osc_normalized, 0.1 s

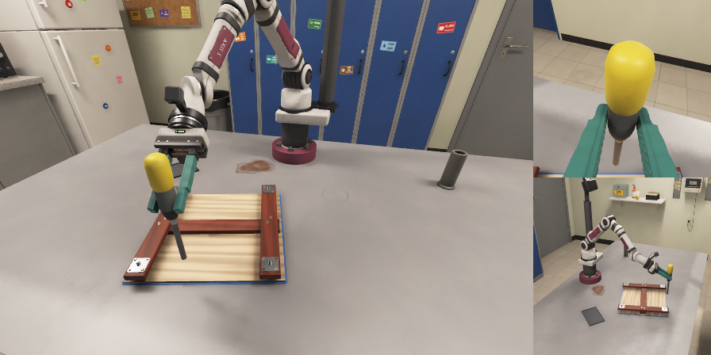R 621 -82 200, 85 19 -50, 22 -98 0, 29. Camera 867 158 434, -81 -26 -52, -29 96 -2

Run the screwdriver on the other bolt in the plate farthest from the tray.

[0.038, -0.115, -0.019, -0.003, 0.002, -0.050, 1.00]
